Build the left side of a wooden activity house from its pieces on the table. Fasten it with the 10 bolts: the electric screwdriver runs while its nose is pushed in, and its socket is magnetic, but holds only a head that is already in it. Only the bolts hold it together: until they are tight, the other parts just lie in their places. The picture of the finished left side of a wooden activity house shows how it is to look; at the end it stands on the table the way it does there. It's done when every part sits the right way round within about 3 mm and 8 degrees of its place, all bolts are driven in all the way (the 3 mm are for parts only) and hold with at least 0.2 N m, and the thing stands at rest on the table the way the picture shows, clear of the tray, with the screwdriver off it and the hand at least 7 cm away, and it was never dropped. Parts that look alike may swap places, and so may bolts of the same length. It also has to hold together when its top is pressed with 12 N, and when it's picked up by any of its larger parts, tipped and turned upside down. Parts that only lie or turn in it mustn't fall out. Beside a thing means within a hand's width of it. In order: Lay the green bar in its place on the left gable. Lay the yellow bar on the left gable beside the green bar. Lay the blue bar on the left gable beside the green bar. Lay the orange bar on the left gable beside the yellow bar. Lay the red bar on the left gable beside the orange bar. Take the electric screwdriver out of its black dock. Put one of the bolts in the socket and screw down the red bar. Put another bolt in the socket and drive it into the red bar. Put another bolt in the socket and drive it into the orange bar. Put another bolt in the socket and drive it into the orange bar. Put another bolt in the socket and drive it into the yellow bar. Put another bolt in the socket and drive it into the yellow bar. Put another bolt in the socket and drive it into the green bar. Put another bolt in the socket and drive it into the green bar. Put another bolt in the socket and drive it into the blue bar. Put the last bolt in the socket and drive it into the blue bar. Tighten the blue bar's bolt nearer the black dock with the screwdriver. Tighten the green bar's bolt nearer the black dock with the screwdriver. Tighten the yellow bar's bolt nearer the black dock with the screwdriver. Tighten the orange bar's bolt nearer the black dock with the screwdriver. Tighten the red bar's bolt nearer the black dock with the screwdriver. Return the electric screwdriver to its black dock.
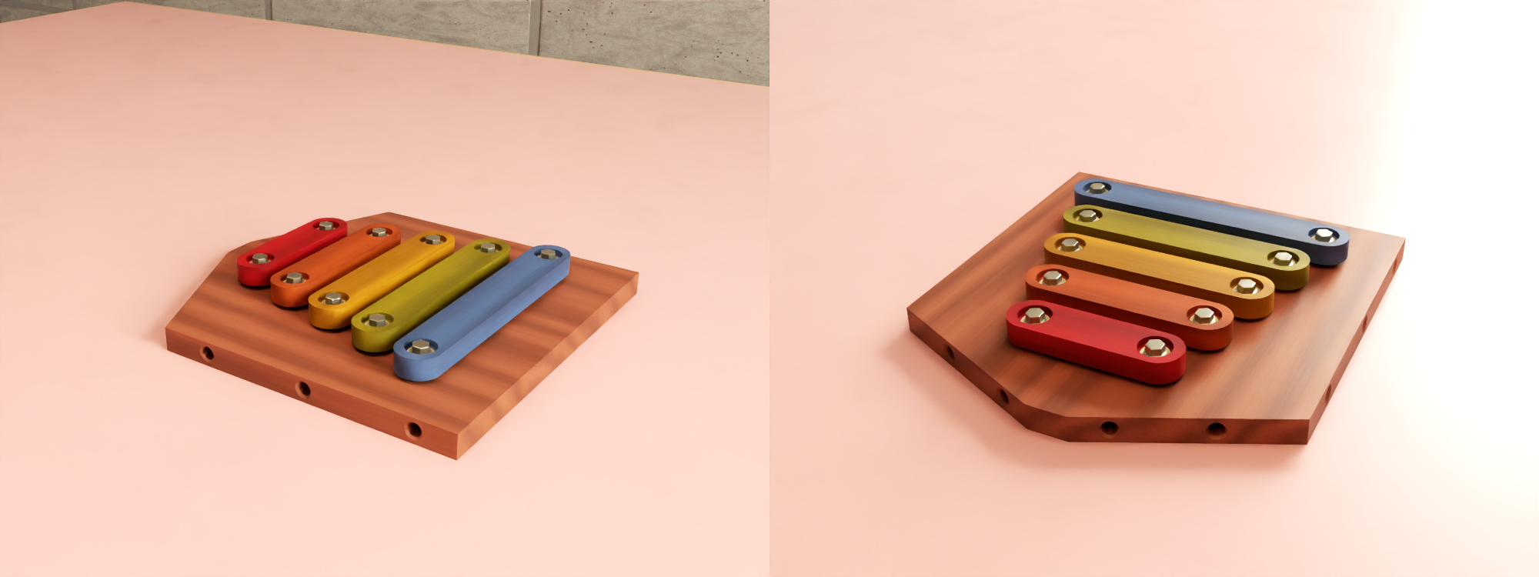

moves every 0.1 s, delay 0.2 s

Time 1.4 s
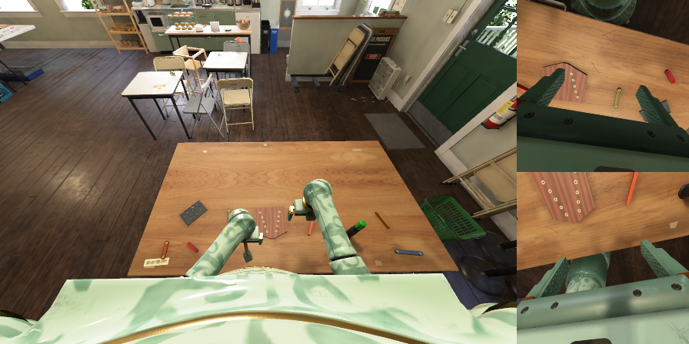C552 R545673319500600500600500501110e554612247 L484685298500600500400500499110e446612239

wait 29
B501495500
B502485500
R502500500 B503474500
B503465500
B504459500
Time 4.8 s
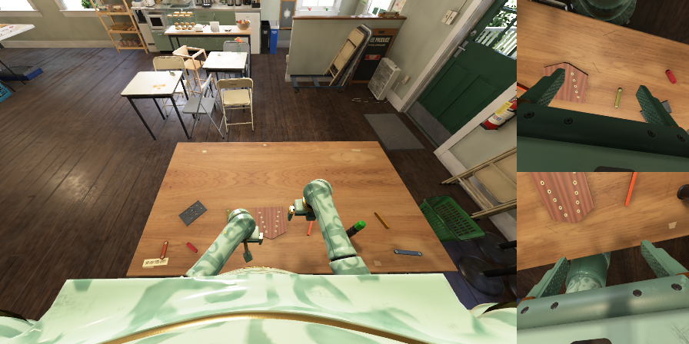C552 R545673319500600500600500501110e556612248 L485685298501600500400501499110e448612239

B505454500
B505453500
B505455500
B504458500
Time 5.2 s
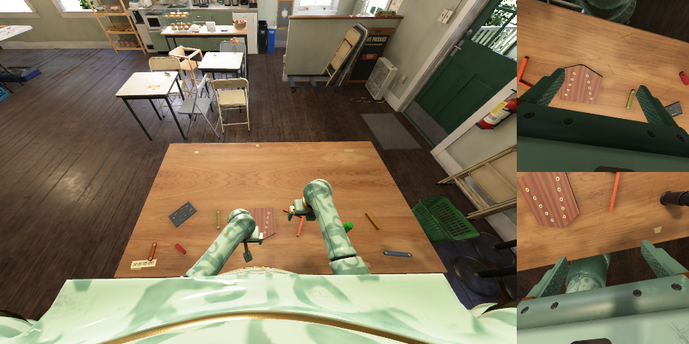C552 R545673319500600500600500501110e554612248 L484685298500600500400500499110e446612239

B504465499
B503474499
B502485500
hold
